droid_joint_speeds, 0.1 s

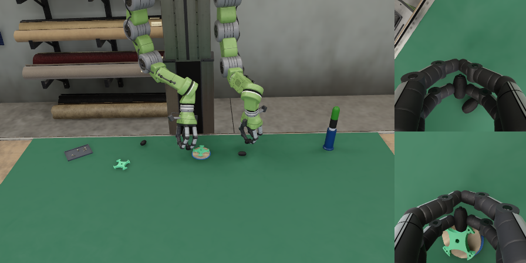R joints -38 -20 43 70 134 85 -18, 473 0 62, 48 -6 -88, -73 -58 -36, 0, tips 18 -3 145, 18 7 146, -18 15 146, -18 -15 146. L joints 12 -3 23 79 121 139 -27, 415 292 57, -19 6 -98, 77 63 -11, 0, tips 18 3 146, 18 -7 146, -18 -14 146, -18 14 145. Torso joints 782. Base. Camera 1722 96 963, -83 -3 -55, -1 100 -3

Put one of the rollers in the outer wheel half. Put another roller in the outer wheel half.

[-0.01, -0.04, -0.01, 0.04, 0.02, -0.07, 0.01, 1.00, 0.000, 0.000, 0.000, 0.000, 0.000, 0.000, 0.000, 0.000, 0.000, 0.000, 0.000, 0.000, -0.44, 0.00, 0.01, 0.01, 0.07, 0.21, 0.28, 1.00, 0.000, 0.000, 0.000, 0.000, 0.000, 0.000, 0.000, 0.000, 0.000, 0.000, 0.000, 0.000, 0.000, 0.000, 0.000, 0.00]
